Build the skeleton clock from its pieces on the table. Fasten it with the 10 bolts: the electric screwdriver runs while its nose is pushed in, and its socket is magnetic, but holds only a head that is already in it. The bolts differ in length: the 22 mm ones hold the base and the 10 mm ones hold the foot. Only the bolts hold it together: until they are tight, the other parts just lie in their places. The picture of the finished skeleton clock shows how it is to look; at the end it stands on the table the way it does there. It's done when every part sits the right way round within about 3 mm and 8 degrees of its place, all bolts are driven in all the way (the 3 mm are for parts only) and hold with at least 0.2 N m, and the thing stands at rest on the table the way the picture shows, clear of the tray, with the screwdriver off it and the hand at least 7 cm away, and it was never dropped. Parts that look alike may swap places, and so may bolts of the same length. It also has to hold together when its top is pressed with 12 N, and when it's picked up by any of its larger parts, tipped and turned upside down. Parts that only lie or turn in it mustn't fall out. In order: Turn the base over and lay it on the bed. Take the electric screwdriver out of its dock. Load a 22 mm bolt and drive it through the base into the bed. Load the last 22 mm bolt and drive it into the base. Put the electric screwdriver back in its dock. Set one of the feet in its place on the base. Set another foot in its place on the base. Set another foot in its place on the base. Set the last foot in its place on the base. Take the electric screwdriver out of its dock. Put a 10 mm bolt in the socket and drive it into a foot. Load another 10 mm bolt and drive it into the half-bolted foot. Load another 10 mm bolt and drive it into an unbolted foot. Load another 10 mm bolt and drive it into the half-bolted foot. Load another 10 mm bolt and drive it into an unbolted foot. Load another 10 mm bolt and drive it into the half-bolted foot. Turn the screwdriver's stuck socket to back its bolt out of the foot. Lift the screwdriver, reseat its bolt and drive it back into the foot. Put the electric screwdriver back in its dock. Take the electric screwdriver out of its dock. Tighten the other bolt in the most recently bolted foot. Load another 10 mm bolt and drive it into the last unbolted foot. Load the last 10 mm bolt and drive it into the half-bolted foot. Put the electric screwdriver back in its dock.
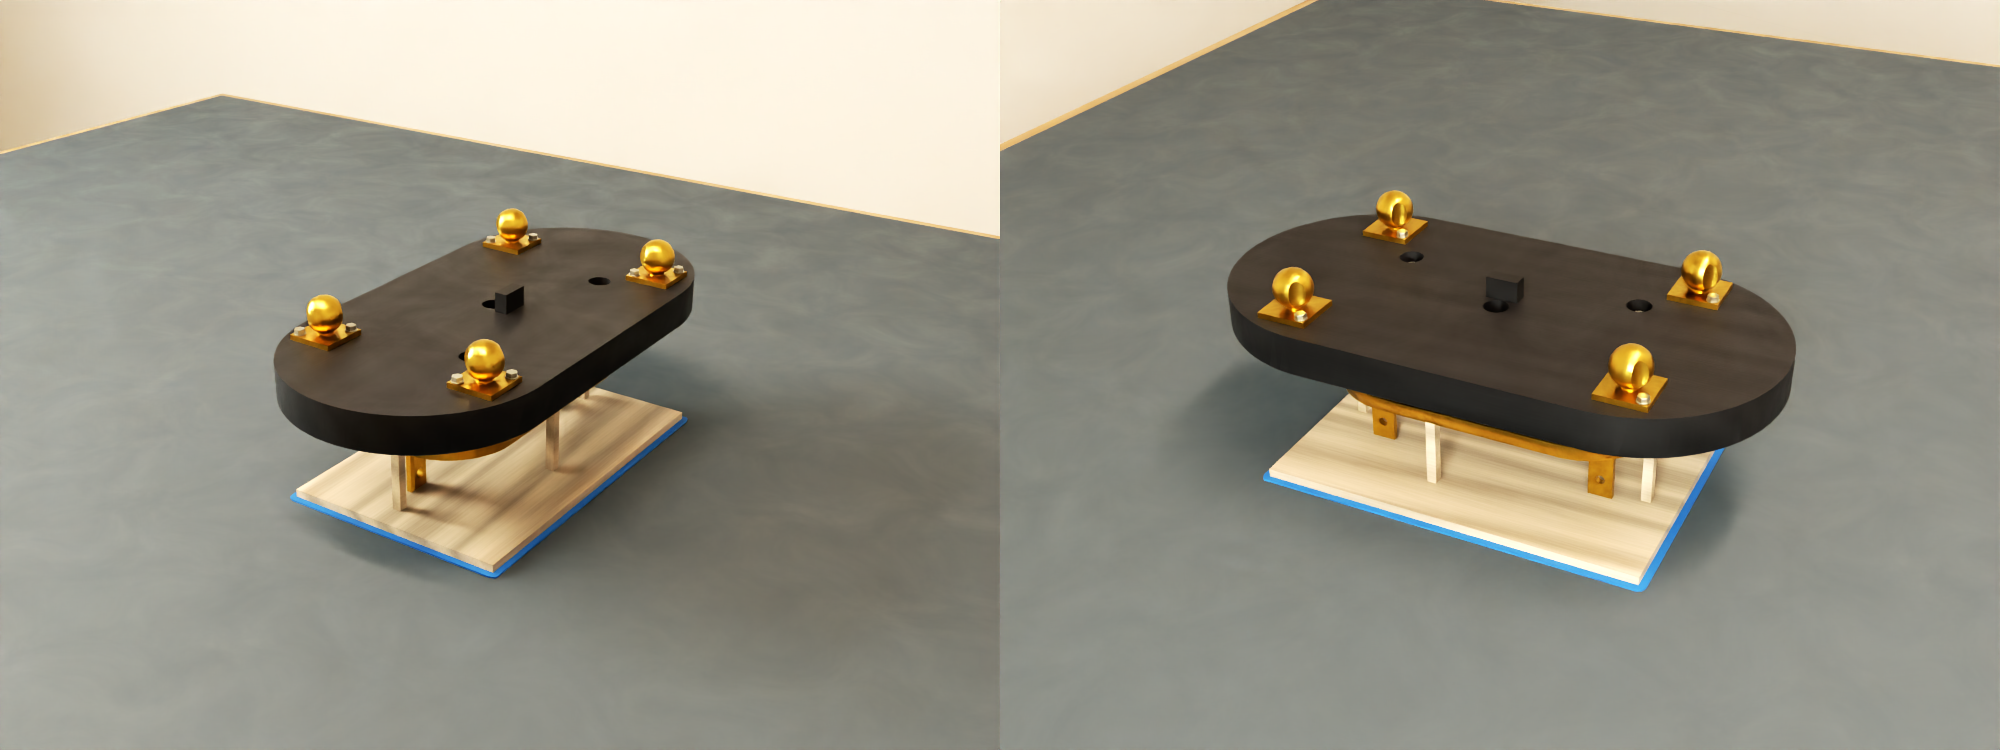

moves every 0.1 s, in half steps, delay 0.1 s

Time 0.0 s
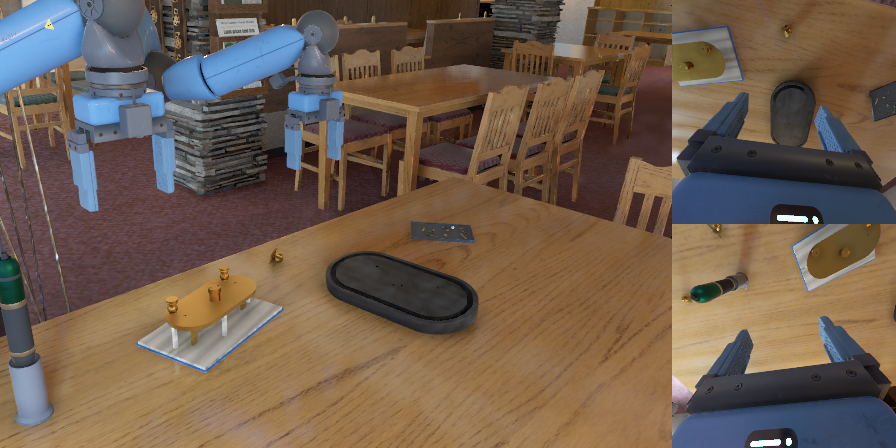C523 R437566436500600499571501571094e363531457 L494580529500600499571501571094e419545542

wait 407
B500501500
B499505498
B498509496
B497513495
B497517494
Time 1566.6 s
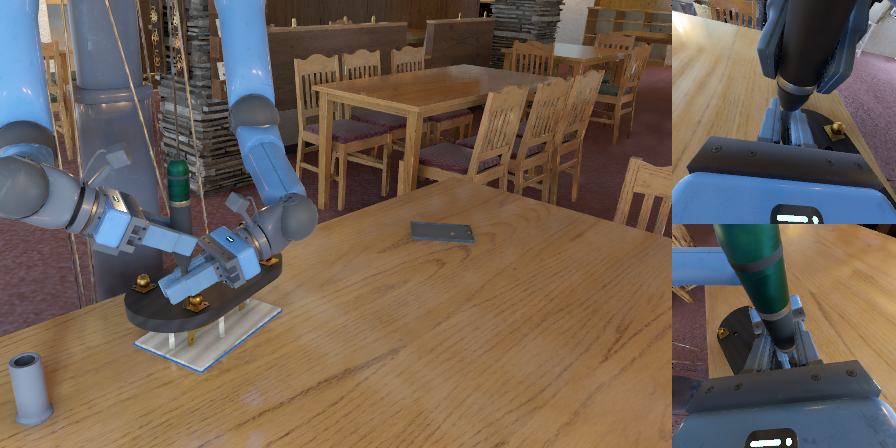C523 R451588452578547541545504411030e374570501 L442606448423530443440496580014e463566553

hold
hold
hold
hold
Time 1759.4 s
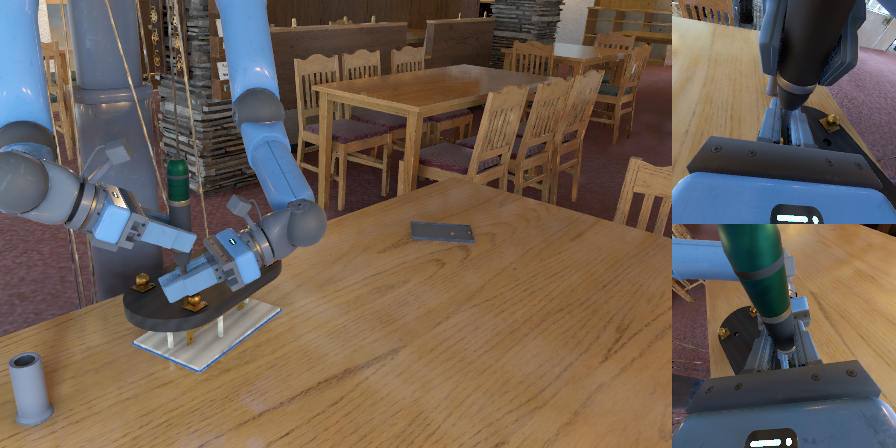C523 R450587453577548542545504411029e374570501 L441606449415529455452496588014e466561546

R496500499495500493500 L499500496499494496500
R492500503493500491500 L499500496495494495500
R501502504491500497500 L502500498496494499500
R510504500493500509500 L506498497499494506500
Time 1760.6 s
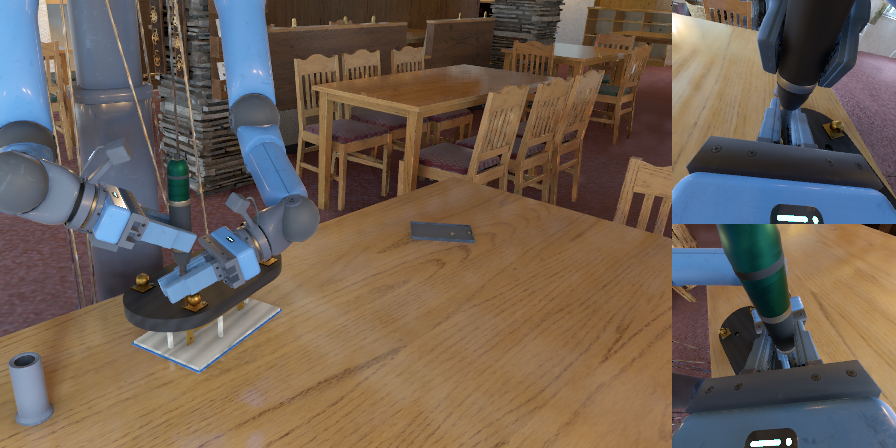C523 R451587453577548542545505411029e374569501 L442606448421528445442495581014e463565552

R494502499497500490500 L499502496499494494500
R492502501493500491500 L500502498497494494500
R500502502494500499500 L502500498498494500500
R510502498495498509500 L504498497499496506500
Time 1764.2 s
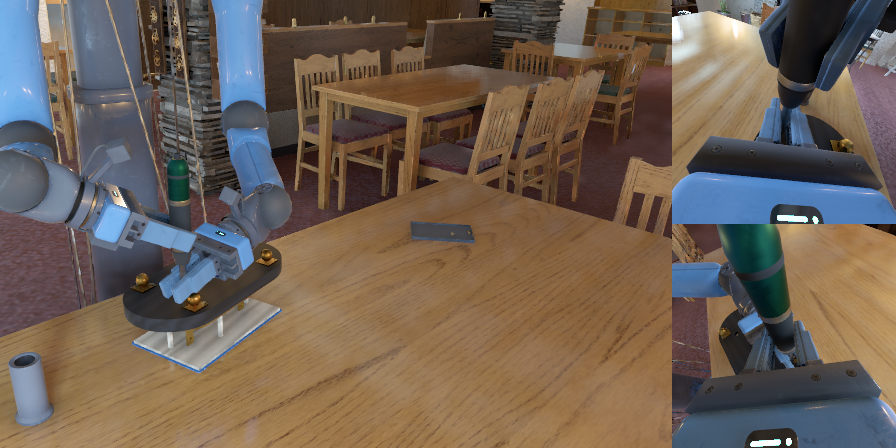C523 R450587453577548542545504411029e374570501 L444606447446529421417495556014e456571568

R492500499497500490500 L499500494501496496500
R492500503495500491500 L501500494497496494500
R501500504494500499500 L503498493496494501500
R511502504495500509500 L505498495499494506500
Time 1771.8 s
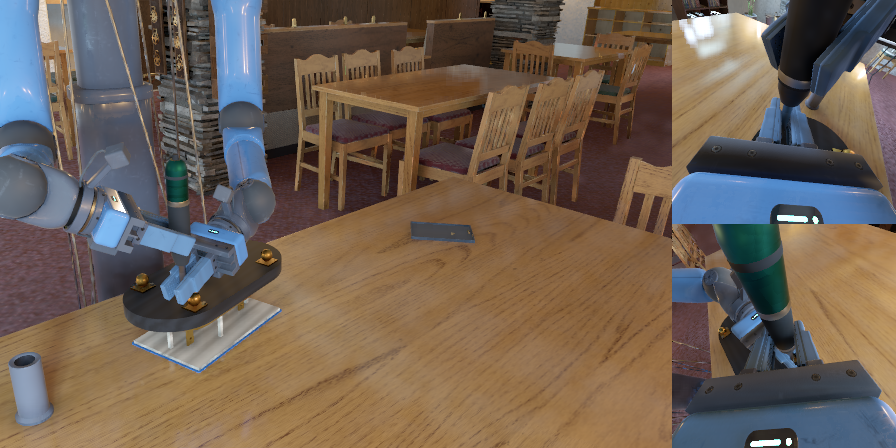C523 R450588452578547542545505411029e374569501 L445606446459530414409496542014e454573573

hold
hold
hold
hold
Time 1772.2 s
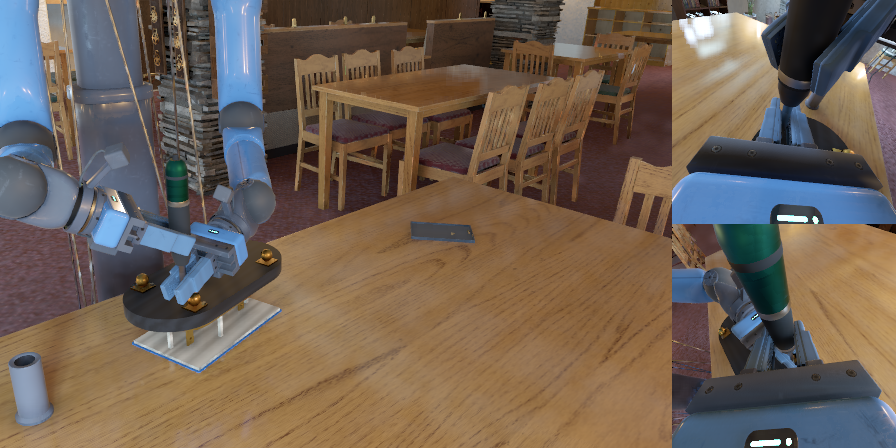C523 R450588452578547542545505411030e374569501 L445606446459530414409496542014e454573573

hold
hold
hold
hold
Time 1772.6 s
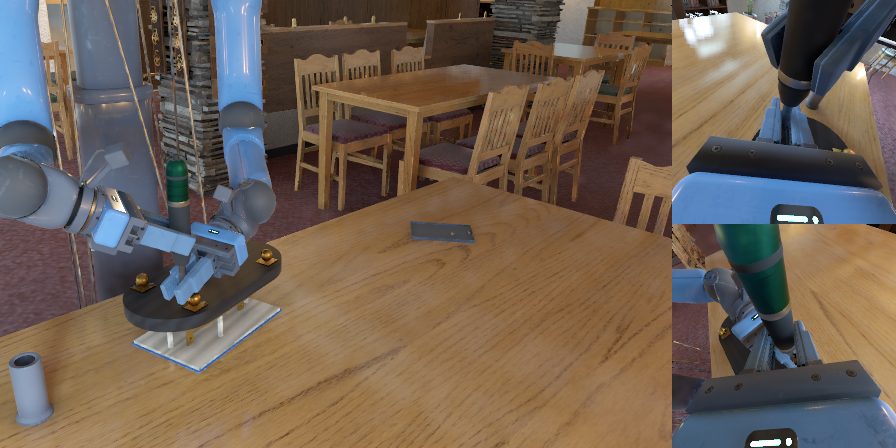C523 R450588452578547542545505411029e374569501 L445606446459531414409496542014e454573573

hold
hold
hold
hold
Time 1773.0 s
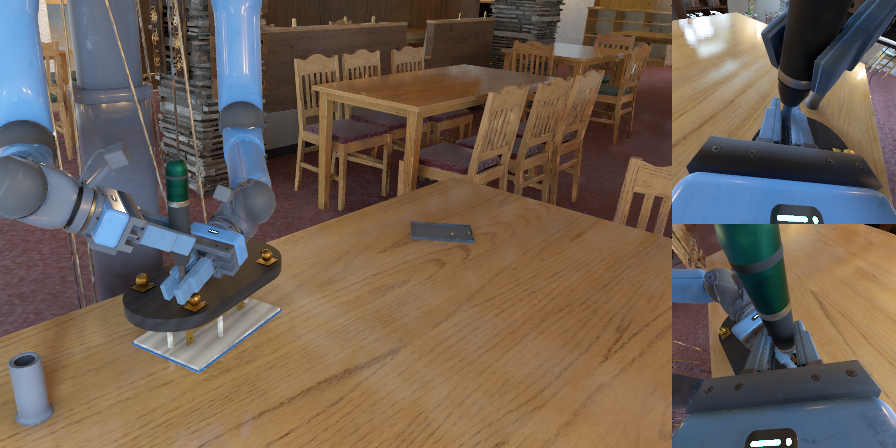C523 R450588452578547542545505411029e374569501 L445606446459531414409496542014e454573573

hold
hold
hold
hold
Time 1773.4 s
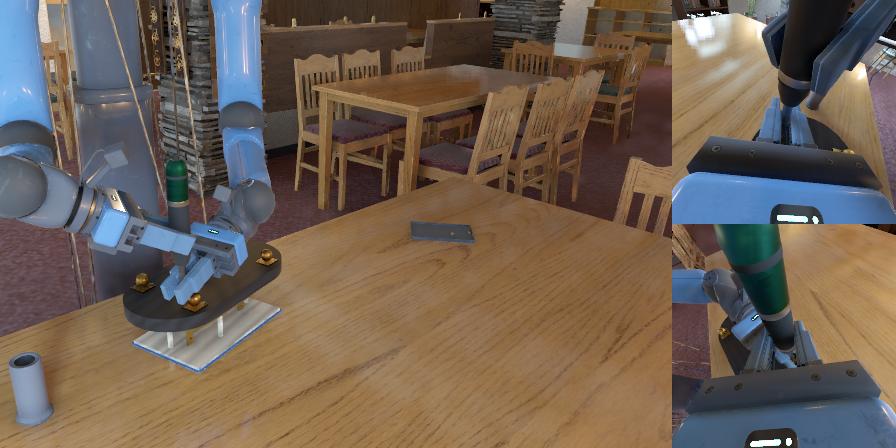C523 R450587453578547542545505411029e374569501 L445606446459530414409496542014e454573573

hold
hold
L501500494500500500514
L501500494500500500505
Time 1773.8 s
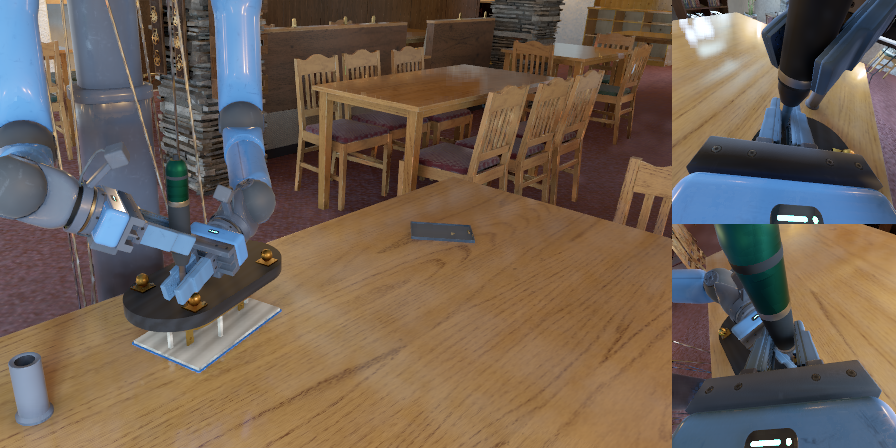C523 R450587452578546542545505411030e374569501 L445606446459531414409496542014e454573573

R500500500 L499500494500502500500
R500498500 L495500495498514500500
L493500497498530502500
L492500503500536502500
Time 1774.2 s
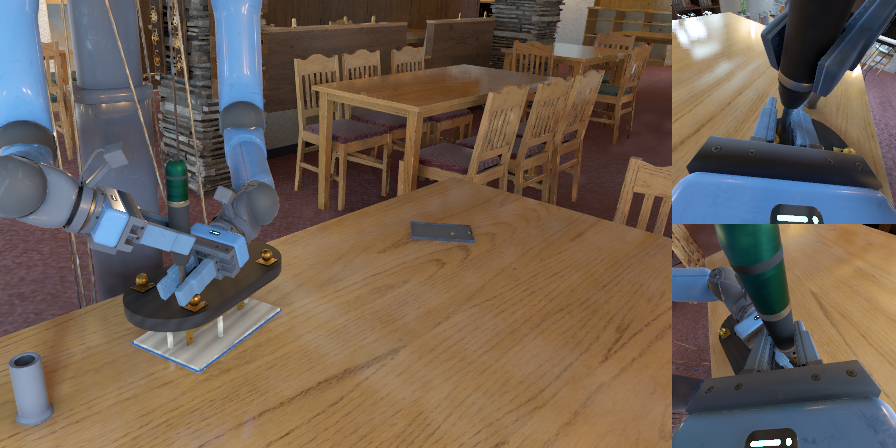C523 R450587452578547542545505411029e374569501 L444606446452530417413496549019e455572571

L491498507500538500500
R502498500496500501500 L491498509500540500500
R500498500 L493498509500540500500
R500496498 L493500507500538500500
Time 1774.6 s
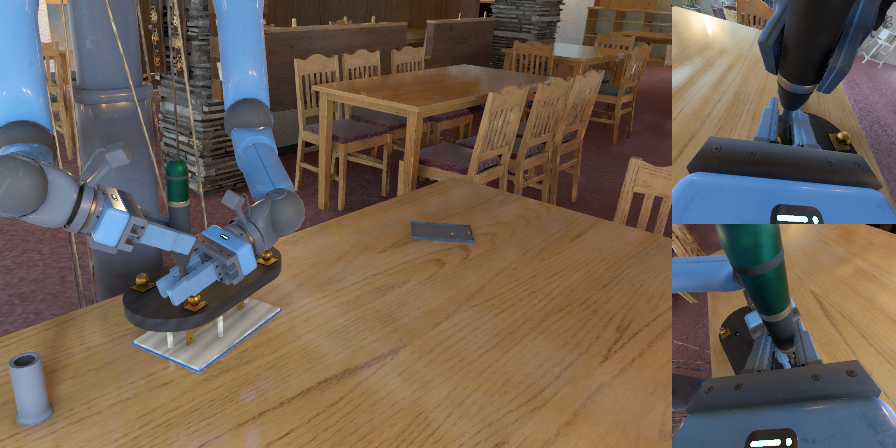C523 R450587453577547542545505411029e374569501 L442606447430529435431496572019e459569560

L491500509500538500500
R500496500 L492500511502538498500
L496498511502536498500
L499496506500524500500
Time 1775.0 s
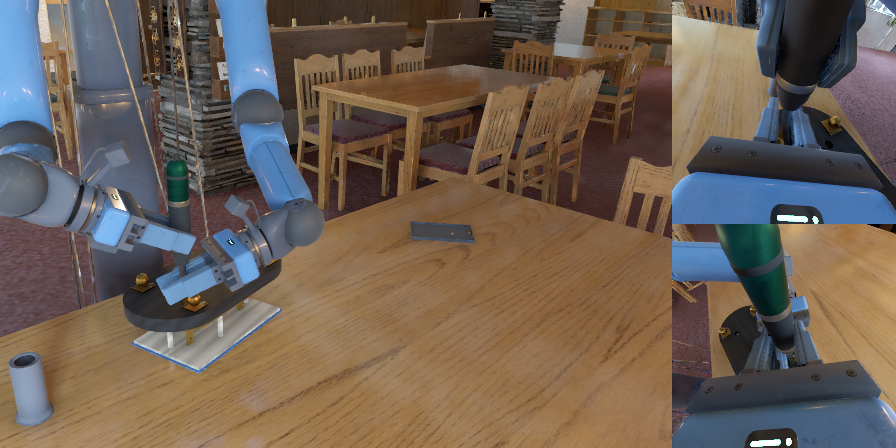C523 R450587453577547542545505411029e374569501 L441606449415530457454496589019e465562547

L500498502500510500500
R500496500495500497500
L498500502500500500481
hold
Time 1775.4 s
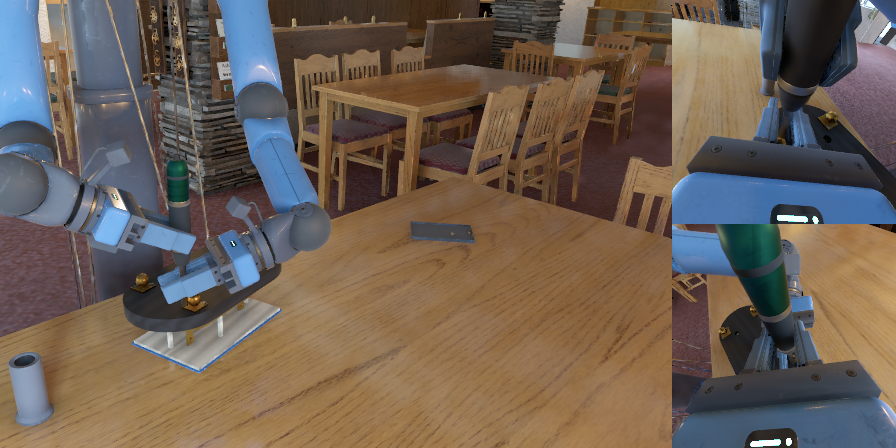C523 R450587453577548542546505411029e374569501 L441606449412529463461497592019e468558540

R500498500
R500498500
hold
hold
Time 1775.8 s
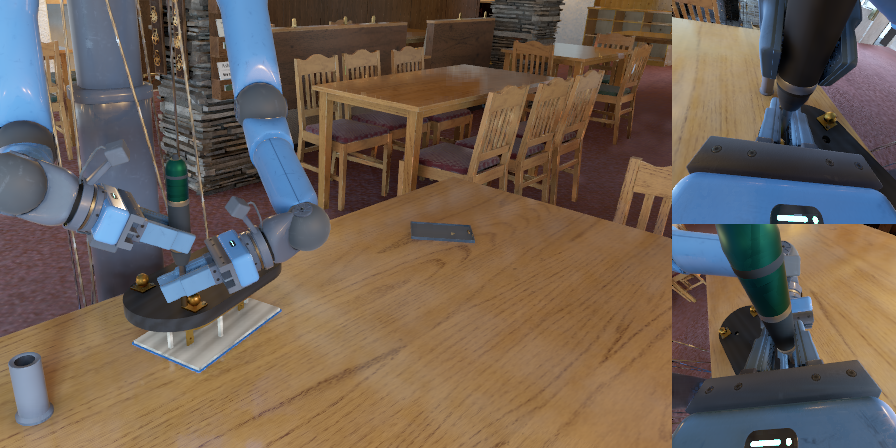C523 R450587453578547542545505411029e374569501 L441606449412529463460496592014e468558540

hold
hold
hold
hold
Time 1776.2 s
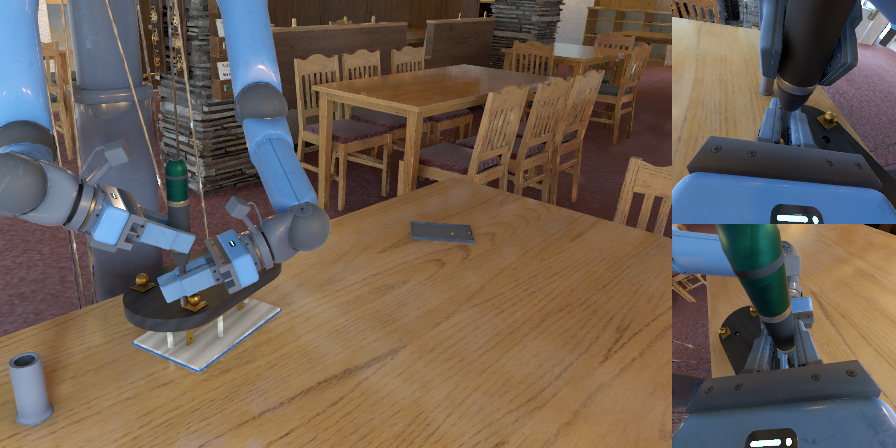C523 R450587453578547542545505411029e374569501 L440606450412529464461496592014e468558540

hold
hold
hold
hold
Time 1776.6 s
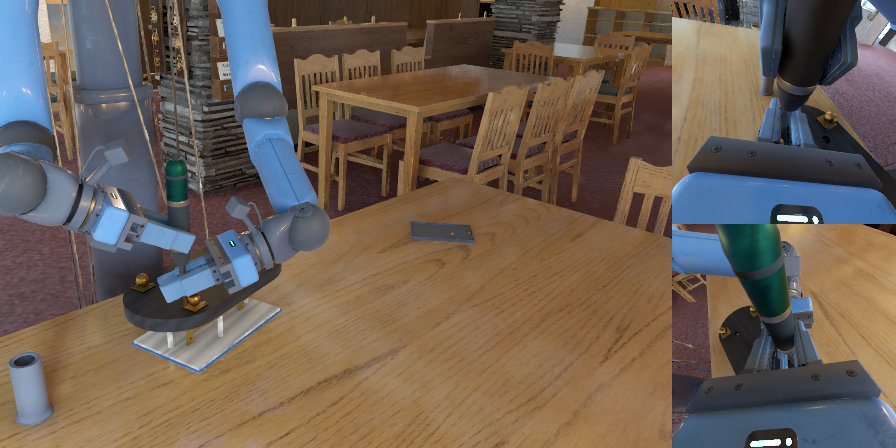C523 R450587453578547542545505411029e374569501 L440606449412529464461496592014e468558540

hold
hold
hold
R500500500495500495500 L502500498498498498500
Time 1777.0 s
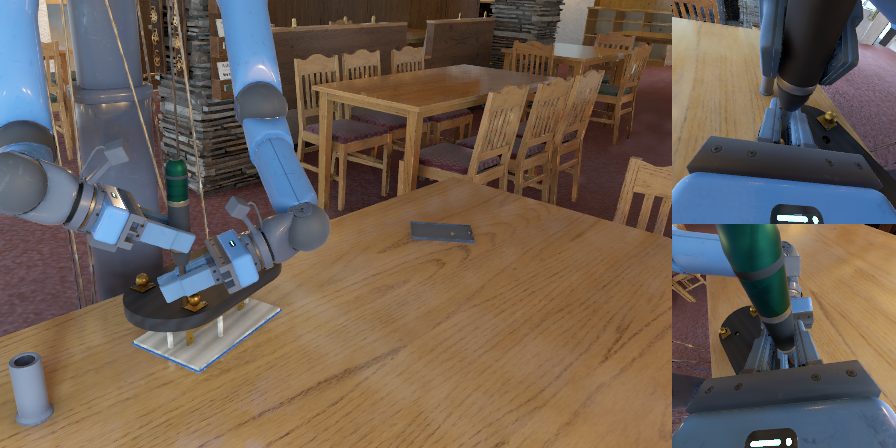C523 R450587453577547542545505411029e374569501 L440606450411529464461495592014e468558540

R498500500 L502500498497494496500
R502500502492500499500 L504500497496494501500
R509500503490502503500 L504498497495494505500
R506500499496500501500 L503500495498494502500
